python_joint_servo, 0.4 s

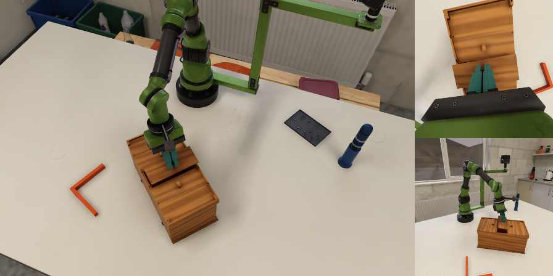R joints -8 16 0 98 -4 63 113, 443 104 194, 19 21 -96, 78 -63 1, 7. Camera 871 370 1014, -54 -20 -82, -36 93 1
arm.servo_j([-0.141, 0.281, 0.000, 1.716, -0.063, 1.098, 1.978])
arm.gripper.move(0.007)

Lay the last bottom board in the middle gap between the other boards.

arm.servo_j([-0.128, 0.299, -0.007, 1.736, -0.037, 1.053, 1.980])
arm.gripper.move(0.000)
